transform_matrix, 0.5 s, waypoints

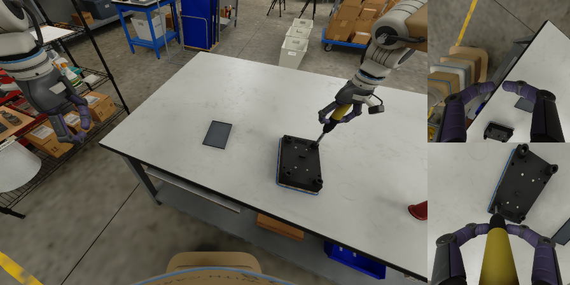R 514 -382 169, 3 5 -100, -10 99 4, 22, tips 0 -21 129, 0 18 131. L 371 290 277, 1 0 -100, 98 19 1, 11, tips 0 14 130, 0 -14 131. Base. Head 0 50. Camera 103 0 567, 64 0 -77, 0 -100 0
right matrix: -0.995 -0.098 0.028 0.514 -0.096 0.994 0.045 -0.382 -0.033 0.042 -0.999 0.169; gripper: 0.022; thumb: 0.000 -0.021 0.129; index: 0.000 0.018 0.131
left matrix: -0.193 0.981 0.005 0.371 0.981 0.193 0.002 0.290 0.001 0.006 -1.000 0.277; gripper: 0.011; thumb: 0.000 0.014 0.130; index: 0.000 -0.014 0.131
base: 0.000 0.000 0.000
head: 0.001 0.873

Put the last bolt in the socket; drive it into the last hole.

right matrix: -0.995 -0.097 0.031 0.513 -0.096 0.994 0.043 -0.382 -0.035 0.040 -0.999 0.165; gripper: 0.007; thumb: 0.000 -0.002 0.118; index: 0.000 -0.011 0.110
left matrix: -0.194 0.981 0.006 0.371 0.981 0.194 0.002 0.290 0.001 0.006 -1.000 0.277; index: 0.000 -0.013 0.131
